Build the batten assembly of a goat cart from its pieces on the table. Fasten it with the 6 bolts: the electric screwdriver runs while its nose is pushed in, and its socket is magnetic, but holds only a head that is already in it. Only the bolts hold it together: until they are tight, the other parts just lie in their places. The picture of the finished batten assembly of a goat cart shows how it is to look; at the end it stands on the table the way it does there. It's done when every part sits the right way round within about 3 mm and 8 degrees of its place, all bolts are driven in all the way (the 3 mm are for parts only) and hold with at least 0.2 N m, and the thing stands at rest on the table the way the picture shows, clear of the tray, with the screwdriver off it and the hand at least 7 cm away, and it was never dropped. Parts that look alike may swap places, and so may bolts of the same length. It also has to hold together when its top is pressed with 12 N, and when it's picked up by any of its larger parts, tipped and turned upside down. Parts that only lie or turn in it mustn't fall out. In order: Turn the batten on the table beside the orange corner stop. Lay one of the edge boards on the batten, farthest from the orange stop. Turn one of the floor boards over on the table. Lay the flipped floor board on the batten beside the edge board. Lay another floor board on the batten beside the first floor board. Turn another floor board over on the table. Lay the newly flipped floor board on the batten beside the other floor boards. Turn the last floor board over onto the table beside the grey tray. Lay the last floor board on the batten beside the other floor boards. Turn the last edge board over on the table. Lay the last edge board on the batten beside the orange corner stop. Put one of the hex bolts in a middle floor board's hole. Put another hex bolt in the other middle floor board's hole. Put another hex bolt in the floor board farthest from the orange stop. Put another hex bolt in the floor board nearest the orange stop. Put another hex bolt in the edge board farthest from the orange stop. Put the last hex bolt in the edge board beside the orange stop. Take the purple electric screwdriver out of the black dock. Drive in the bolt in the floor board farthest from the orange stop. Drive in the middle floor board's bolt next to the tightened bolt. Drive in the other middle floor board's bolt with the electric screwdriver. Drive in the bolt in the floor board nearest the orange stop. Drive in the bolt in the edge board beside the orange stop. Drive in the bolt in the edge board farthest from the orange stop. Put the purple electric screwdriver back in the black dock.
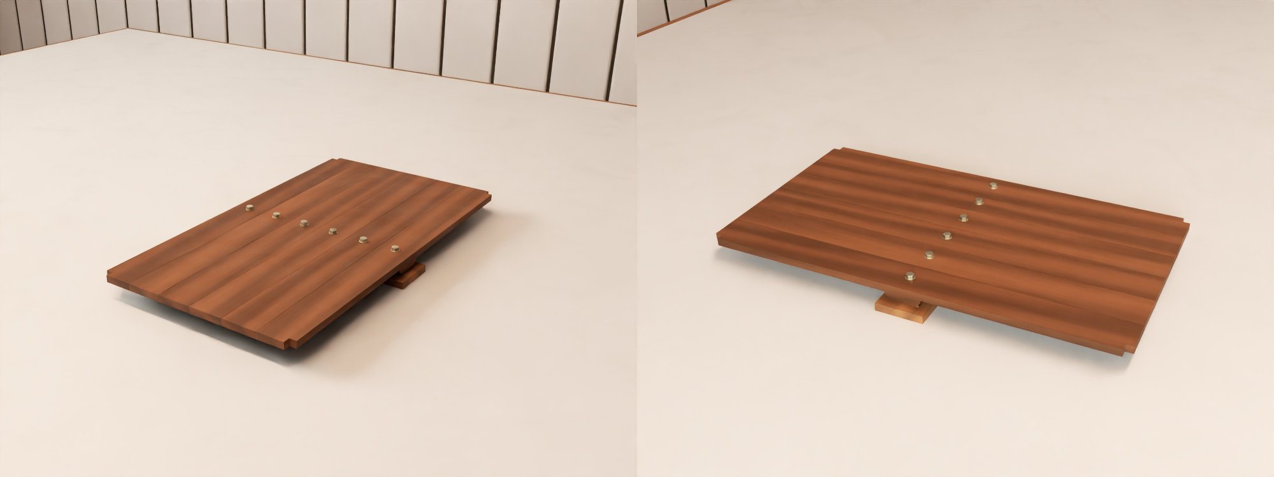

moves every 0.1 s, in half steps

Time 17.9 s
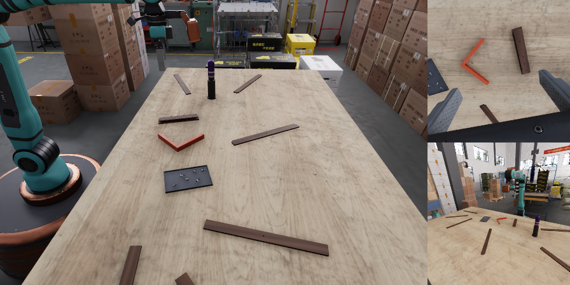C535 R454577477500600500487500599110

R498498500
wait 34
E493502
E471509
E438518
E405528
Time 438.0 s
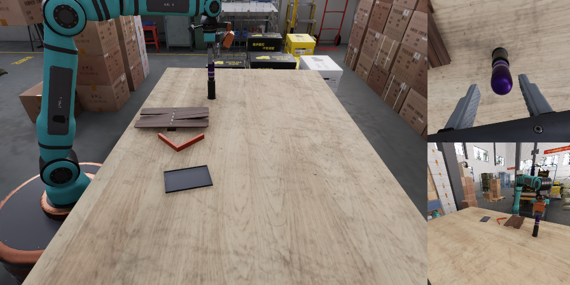C535 R495601555500600500500500600054

R502574504500500500496
R500566500
R498552498
R498538498
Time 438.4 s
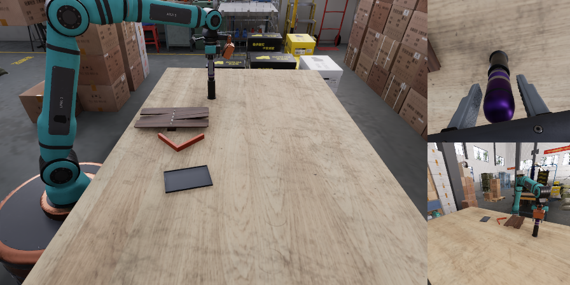C535 R495613555500600500500500600050

R498526498
hold
hold
hold
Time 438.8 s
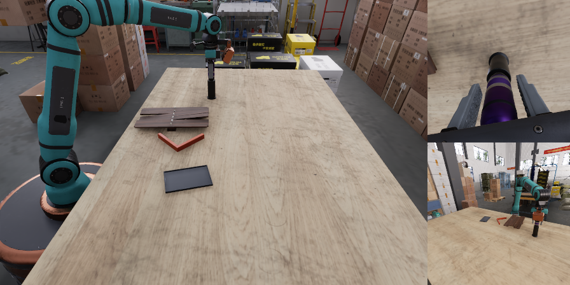C535 R495617555500600500500500600050

hold
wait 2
R498498498500500500460
R498498498500500500460
R498498498500500500460
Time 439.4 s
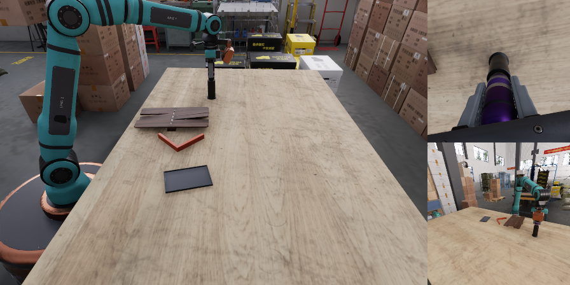C535 R495617555500600500500500600033

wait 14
R500492498
R500484498
R500464498
R498442498
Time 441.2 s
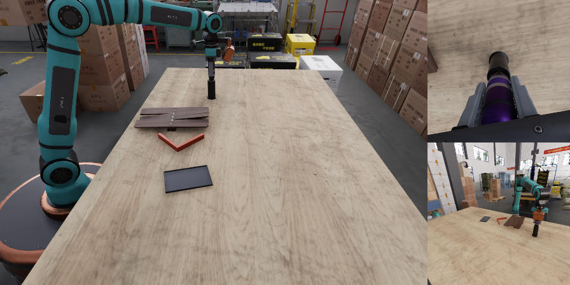C535 R495614555500600500500500600033

R498420500
R498408500
R498408500
R496414502
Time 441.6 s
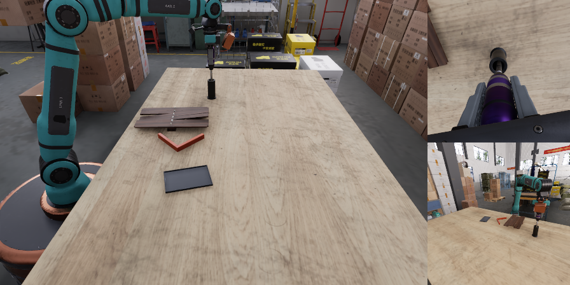C535 R495599556500600500500500600033

R496432500
R498450500
R500472496
hold
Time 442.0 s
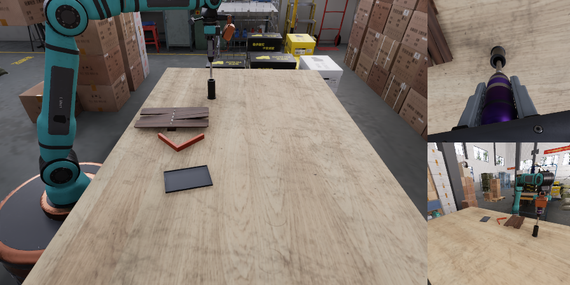C535 R495592556500600500500500600033

hold
R498494498
hold
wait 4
R498496496
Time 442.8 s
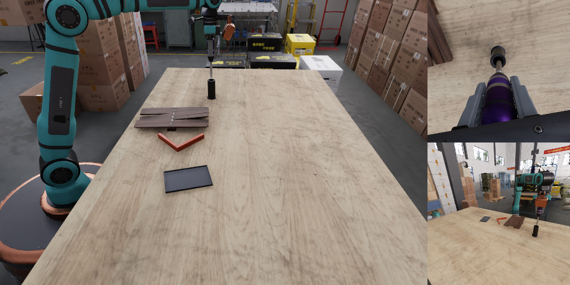C535 R495591556500600500500500600033

R492496490
R482496478
R464496460
R448498442
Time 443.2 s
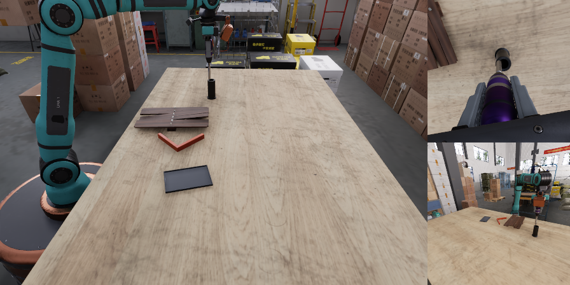C535 R493592553500600500500500600033

R430502424
R418508412
R412512404
R410514400
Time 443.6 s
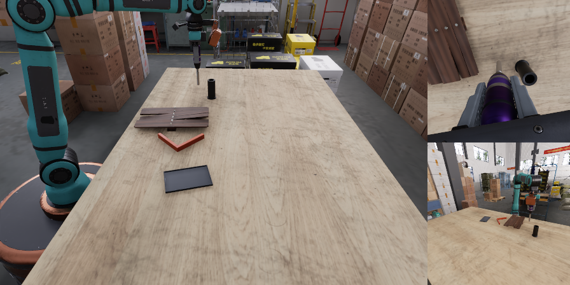C535 R478594537500600500500500600033

R412518400
R412520400500500500500
R414520402
R416520406
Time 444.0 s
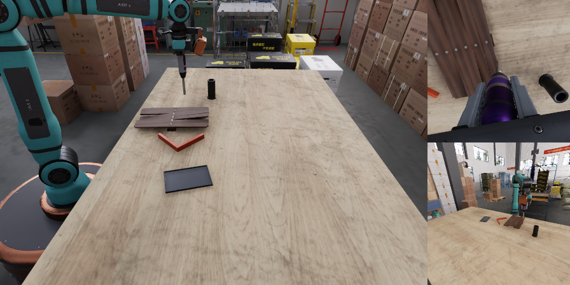C535 R463598520500600501500499600033

R428532422
R446546440
R470548466
R488538484
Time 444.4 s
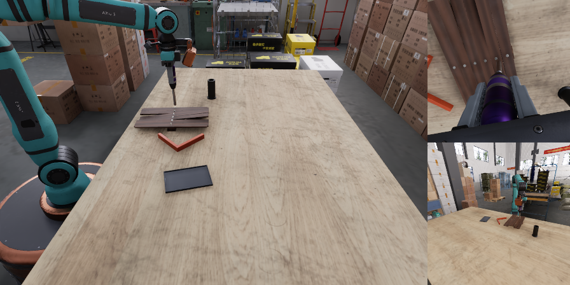C535 R454606510500600501500499600033

R496520496
R498506498
hold
hold
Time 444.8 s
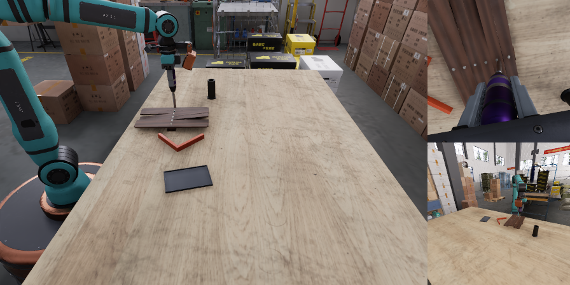C535 R454608510500600500500500600033

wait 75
R496500496
R494502492
R492506492
R492506494
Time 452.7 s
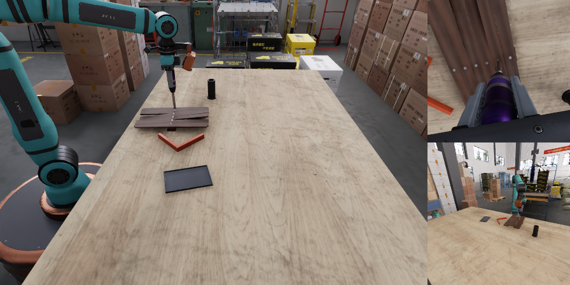C535 R454609509500600500500500600033

R492508496
R494506496
R496506496
R498506498
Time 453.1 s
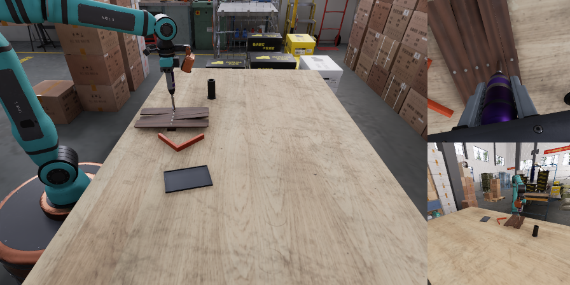C535 R453611508500600500500500600033

R500506498
R498496498
hold
hold
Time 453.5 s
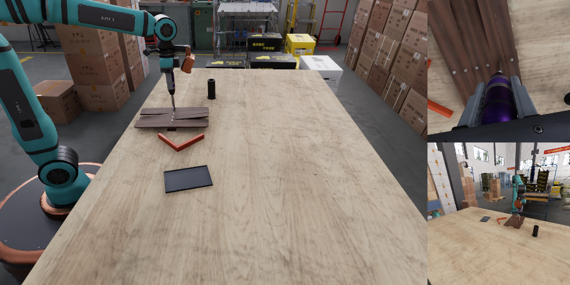C535 R453611508500600501500499600033

hold
hold
hold
hold
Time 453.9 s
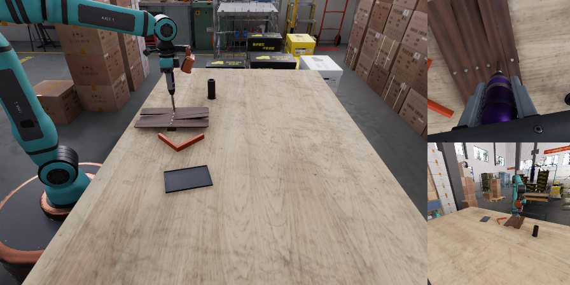C535 R453611508500600500500500600033

hold
hold
R500496500
R500498502
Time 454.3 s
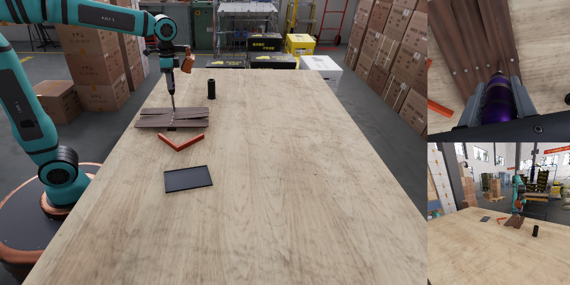C535 R453611508500600500500500600033

R500498504
hold
hold
hold
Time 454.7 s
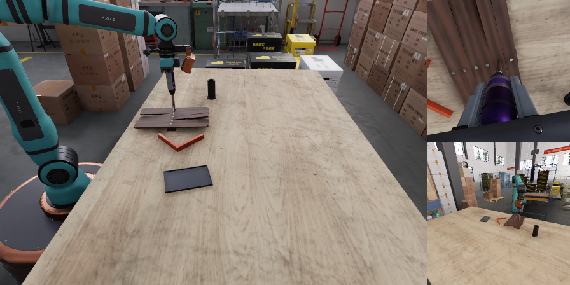C535 R453611509500600500500500600033

hold
hold
hold
R498500500
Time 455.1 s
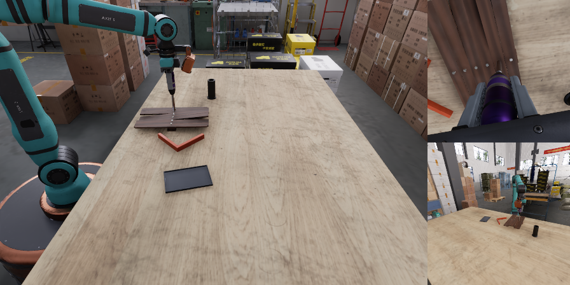C535 R453611509500600500500500600033

R498502500
hold
R500504500
hold
R500504500
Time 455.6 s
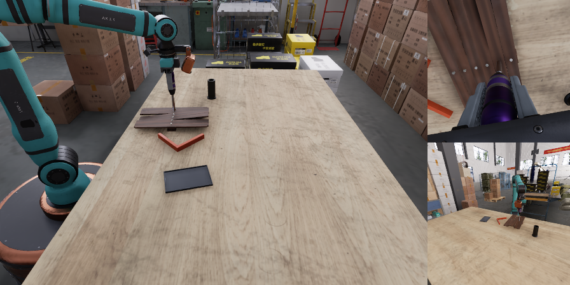C535 R453611509500600500500500600033

hold
R498504498
hold
R498504498
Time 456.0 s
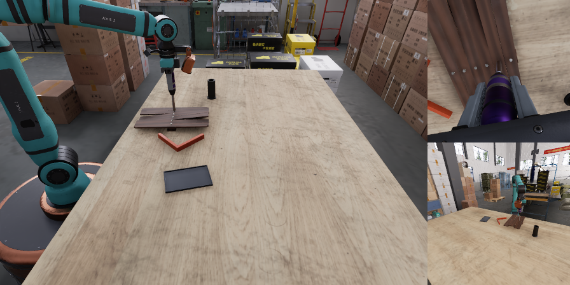C535 R453612509500600501500499600033

hold
R498504500
hold
hold
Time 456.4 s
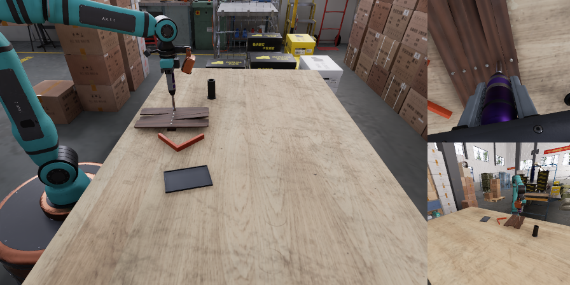C535 R453612509500600501500499600033

hold
hold
hold
hold
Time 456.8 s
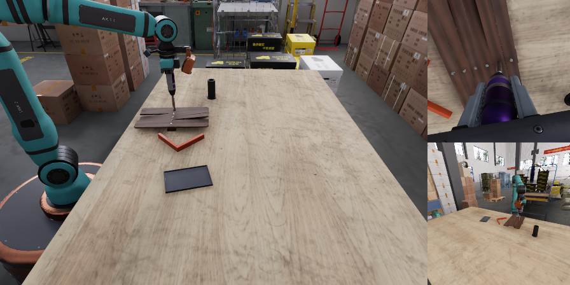C535 R453612509500600501500499600033

hold
R498504500
hold
R498506500
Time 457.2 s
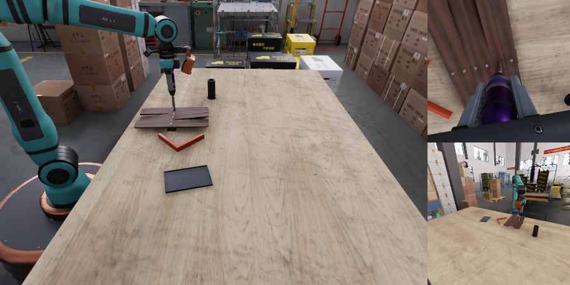C535 R453612509501600500500500600033

hold
hold
R498504498
hold
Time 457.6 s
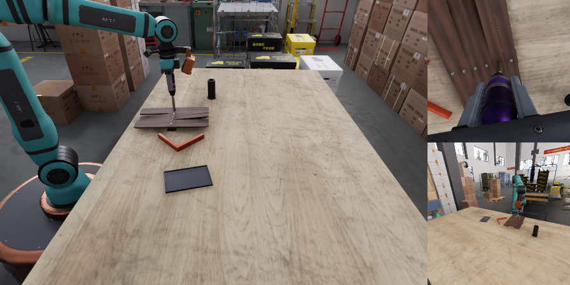C535 R453613509501600501500499600033

hold
hold
hold
hold
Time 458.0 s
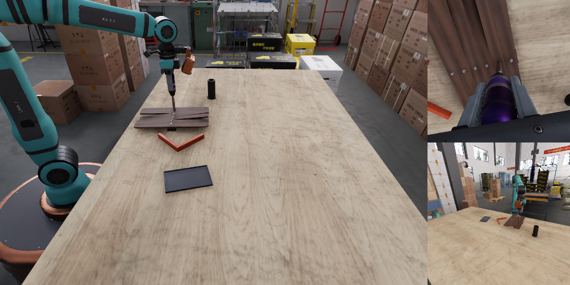C535 R453613509501600501500499600033

R498506500
R498510500
R498512500
R498512498
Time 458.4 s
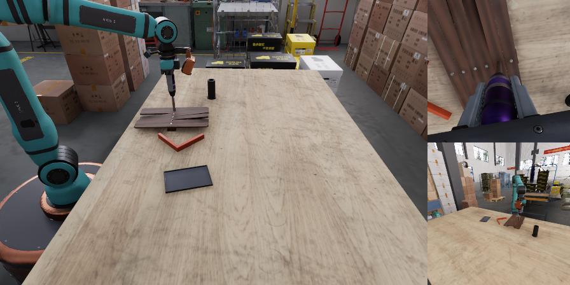C535 R453613509501600500500500600033

R498512498
R498514498
hold
hold
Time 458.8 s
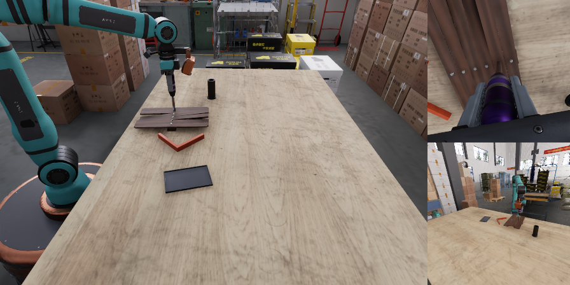C535 R453613509501600501500499600033

R498514500
hold
R498516500
hold
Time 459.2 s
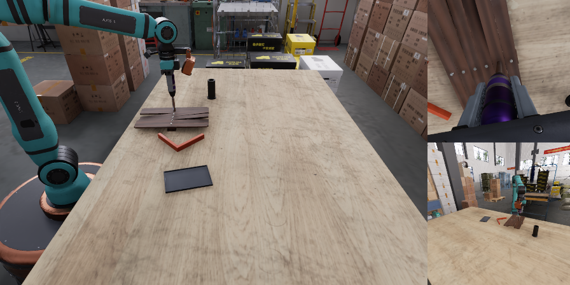C535 R453613509501600501500499600033

hold
hold
hold
hold
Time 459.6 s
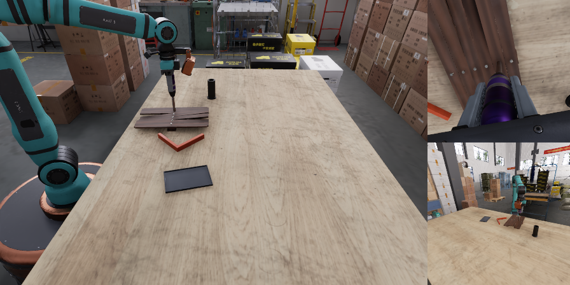C535 R453614509501600501500499600033

hold
hold
hold
R498516498
